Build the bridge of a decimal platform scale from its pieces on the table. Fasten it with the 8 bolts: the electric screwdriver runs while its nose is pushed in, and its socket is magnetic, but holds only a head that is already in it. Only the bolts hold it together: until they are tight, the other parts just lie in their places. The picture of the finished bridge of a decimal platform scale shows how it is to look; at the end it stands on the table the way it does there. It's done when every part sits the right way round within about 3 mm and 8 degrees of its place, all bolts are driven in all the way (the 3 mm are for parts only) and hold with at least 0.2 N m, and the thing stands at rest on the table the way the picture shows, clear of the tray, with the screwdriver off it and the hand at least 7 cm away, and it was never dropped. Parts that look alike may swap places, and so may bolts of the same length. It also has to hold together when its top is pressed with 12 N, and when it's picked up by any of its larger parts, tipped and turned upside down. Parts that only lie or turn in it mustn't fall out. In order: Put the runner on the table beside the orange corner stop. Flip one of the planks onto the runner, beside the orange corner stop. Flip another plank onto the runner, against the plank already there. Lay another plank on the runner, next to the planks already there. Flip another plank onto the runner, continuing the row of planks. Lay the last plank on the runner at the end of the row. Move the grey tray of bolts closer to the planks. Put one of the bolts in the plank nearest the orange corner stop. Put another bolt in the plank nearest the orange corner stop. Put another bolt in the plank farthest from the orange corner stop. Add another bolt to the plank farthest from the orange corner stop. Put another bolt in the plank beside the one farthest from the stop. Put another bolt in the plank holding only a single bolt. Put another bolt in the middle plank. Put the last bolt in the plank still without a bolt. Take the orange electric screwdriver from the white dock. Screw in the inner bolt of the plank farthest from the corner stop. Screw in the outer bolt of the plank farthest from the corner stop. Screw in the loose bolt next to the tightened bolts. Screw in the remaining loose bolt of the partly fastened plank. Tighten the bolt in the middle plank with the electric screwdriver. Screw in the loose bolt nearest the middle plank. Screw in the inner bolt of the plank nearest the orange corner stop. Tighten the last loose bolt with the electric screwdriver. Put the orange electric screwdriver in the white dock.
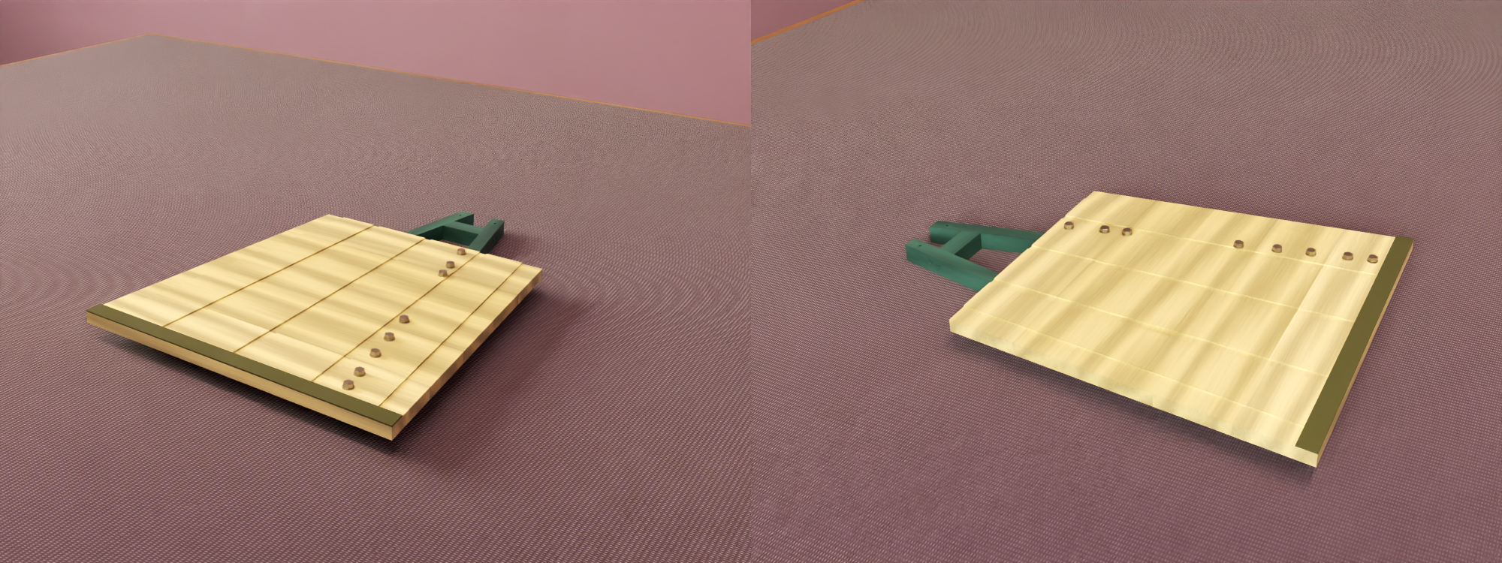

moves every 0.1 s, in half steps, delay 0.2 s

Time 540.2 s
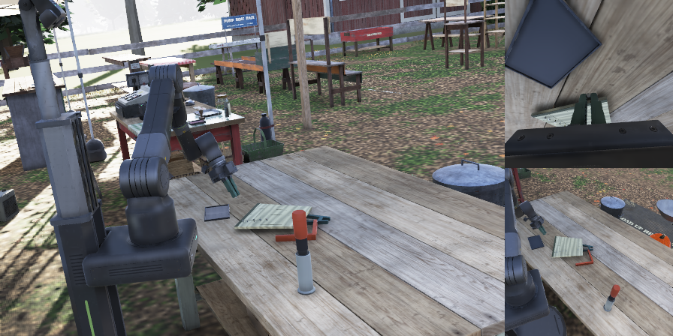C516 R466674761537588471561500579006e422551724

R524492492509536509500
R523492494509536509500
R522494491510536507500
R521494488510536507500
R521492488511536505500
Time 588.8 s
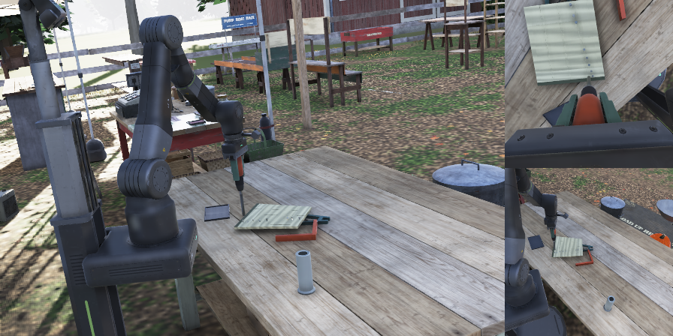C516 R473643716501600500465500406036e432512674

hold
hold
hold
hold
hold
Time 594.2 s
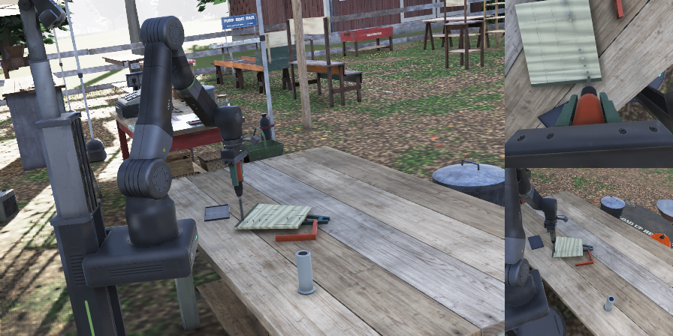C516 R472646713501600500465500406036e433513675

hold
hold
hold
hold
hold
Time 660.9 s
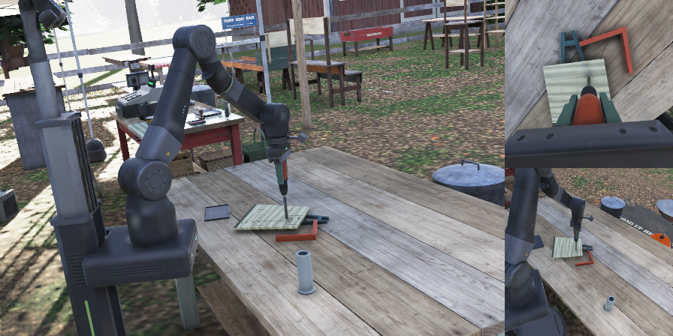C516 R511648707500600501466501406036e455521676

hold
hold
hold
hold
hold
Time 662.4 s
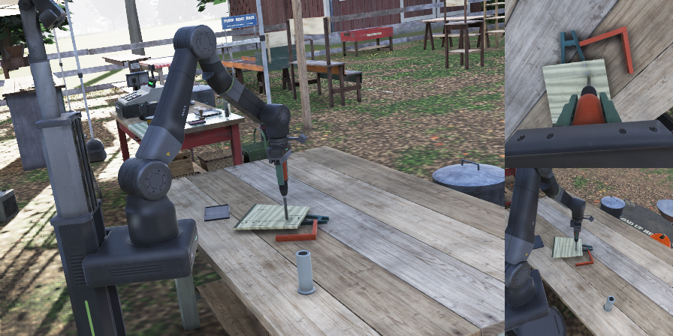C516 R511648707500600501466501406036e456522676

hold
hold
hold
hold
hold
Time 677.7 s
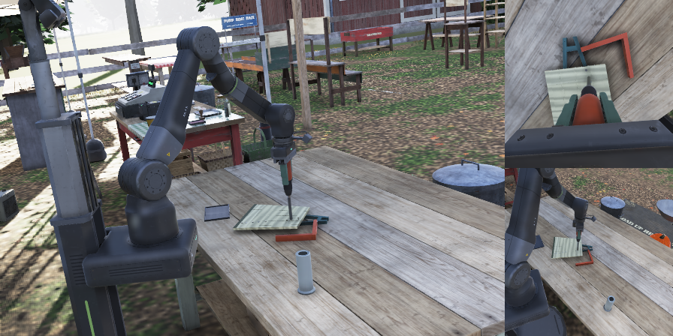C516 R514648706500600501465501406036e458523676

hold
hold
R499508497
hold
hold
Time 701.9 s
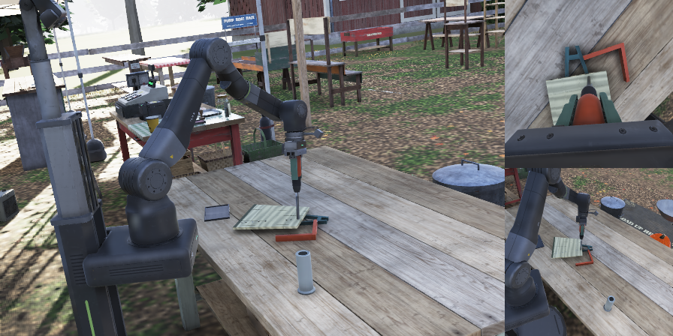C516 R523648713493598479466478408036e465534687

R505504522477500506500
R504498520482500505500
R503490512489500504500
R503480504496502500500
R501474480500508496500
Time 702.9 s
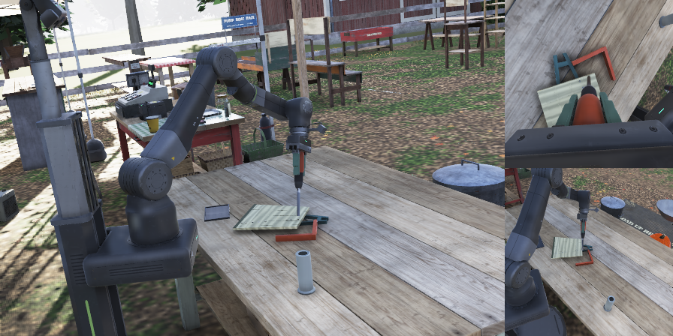C516 R525644709488592463457461418036e468538690

R494474399504528487500
R492474398506528487500
R490474397505528489500
R490474397505528489500
R491472400505528489500
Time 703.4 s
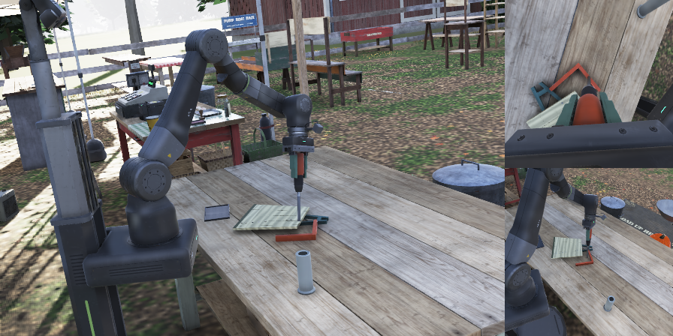C516 R523638682491595471433472431036e463524672

R491472400507528490500
R492472398507528490500
R494472399507528490500
R494474399506528492500
R494474399506528492500
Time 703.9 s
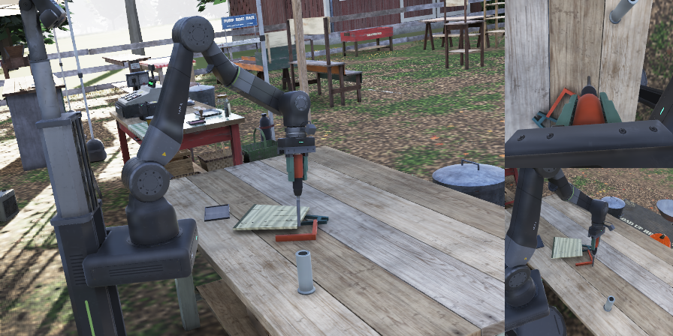C516 R521632655493598479415484451036e456514654

R494472399506528492500
R494472399506530492500
R493474401507530495500
R493474401507528495500
R495472402507528495500
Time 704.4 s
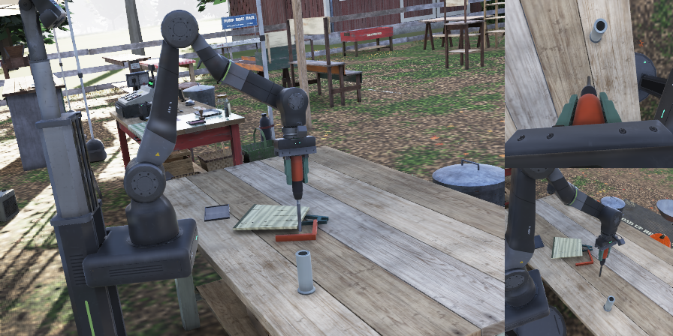C516 R519625627497599488403494475036e450510640

R495472402507530495500
R495474402507530495500
R492478403509528495500
R491492418506524496500
R494516448503516499500
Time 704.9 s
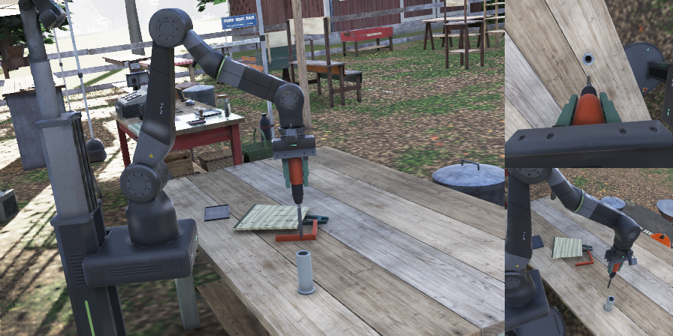C516 R518619600499600496400500502036e447508629

R498528477500508500500
R498518495500502500500
R497504501
hold
hold
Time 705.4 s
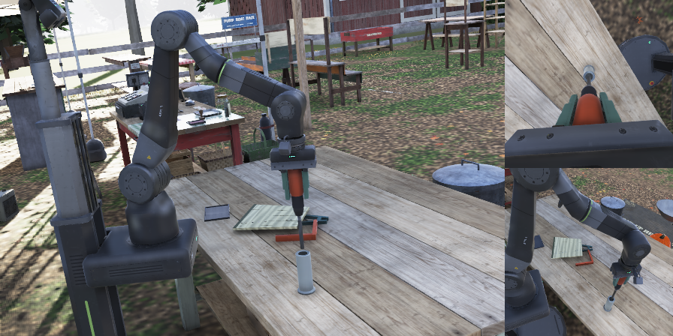C516 R517622587500600500401500515036e450510623

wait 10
R497502501
R497520501
R496540500
R497558501
R498570499
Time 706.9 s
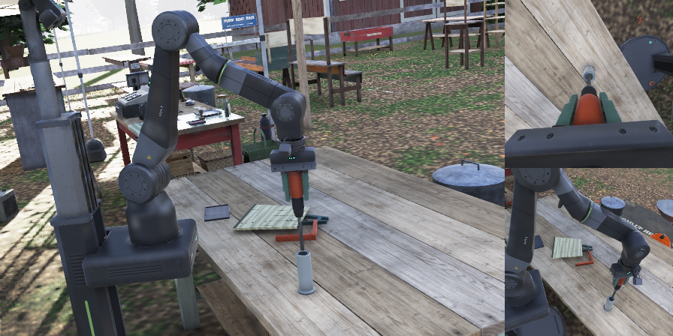C516 R517624588501600500401501515036e451511623

R498574499
R497570501
R496552503
R495536502
R497522501
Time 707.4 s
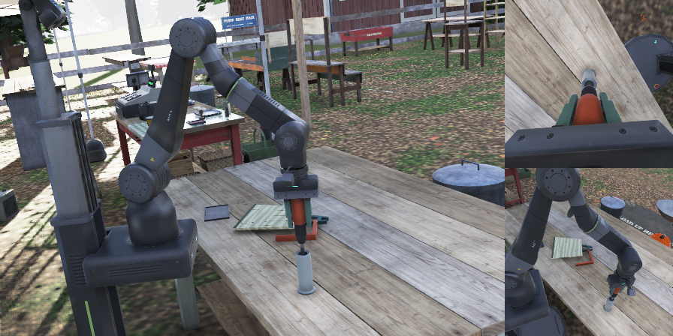C516 R517643587500600500401500515036e463517619

R499514502
R497512501
R497514501500500500530
hold
hold
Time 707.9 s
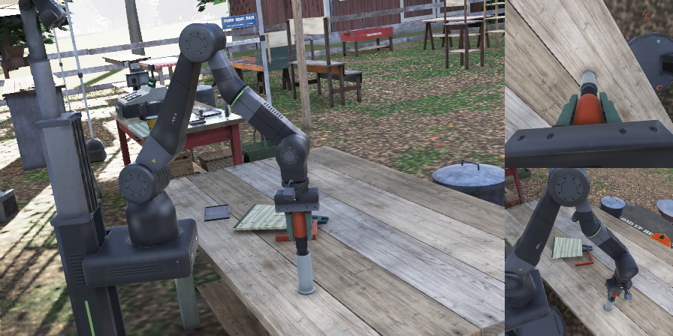C516 R517650587501600500401501515036e467520618

hold
hold
hold
hold
hold
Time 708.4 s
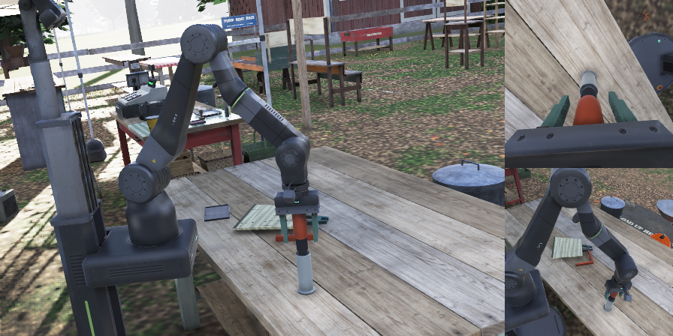C516 R517652587500600500401500515066e468520618

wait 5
R497494501
R497474501
R499452502
R499434502
R499426502
R497424501
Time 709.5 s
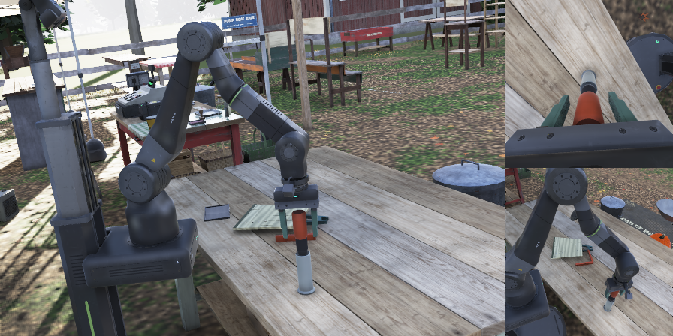C516 R517646587500600500401500515066e465518619

R497428501
R500442500
R500462500
R500480500
R497494501
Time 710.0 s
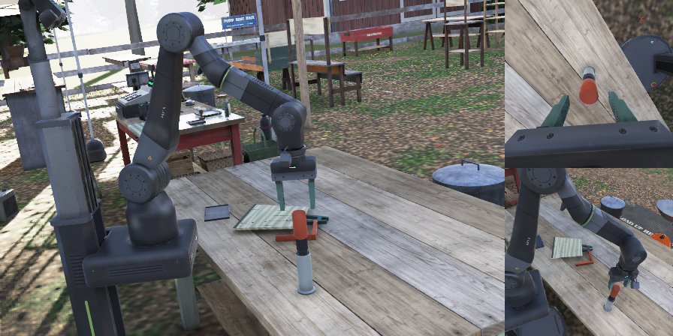C516 R517628587500600500401501515066e453512622

hold
hold
hold
hold
hold
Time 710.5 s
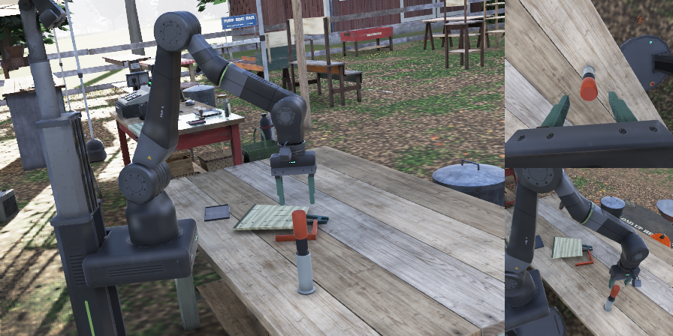C516 R517626587500600500401500515066e452511622

hold
hold
hold
hold
hold
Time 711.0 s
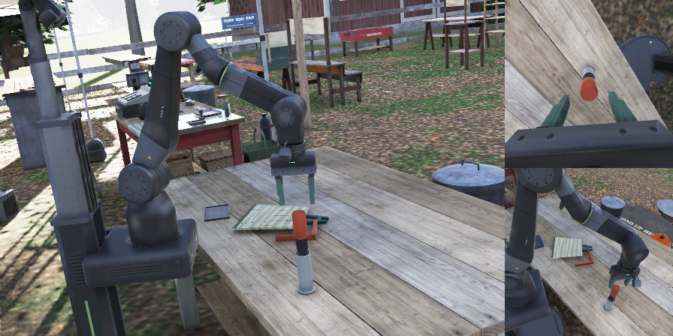C516 R517626587500600500401500515066e452511622

done
